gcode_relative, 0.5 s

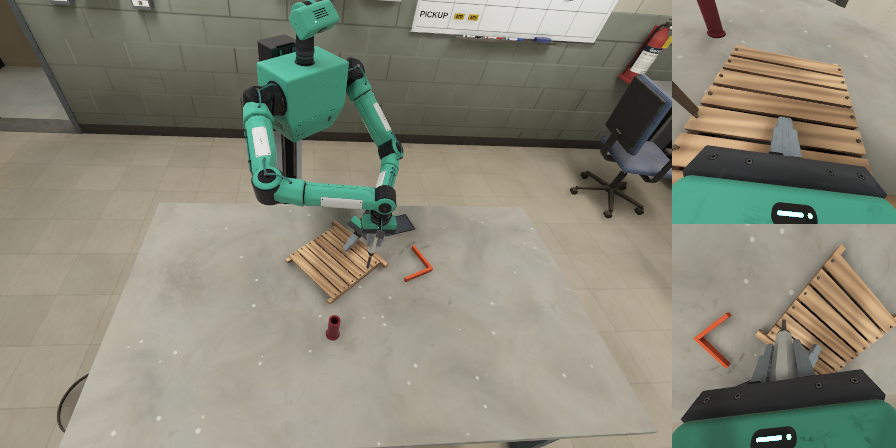R 702 -221 187, 0 -1 -100, -65 -76 1, 27. L 581 -218 42, 0 -83 -56, -100 0 0, 0. Base. Camera 1141 -926 1127, -46 51 -73, 69 72 8

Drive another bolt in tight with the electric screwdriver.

T1 G91 G1 X2.0 Y2.1 Z-5.2 A0.0 B0.0 C0.0 S13.8
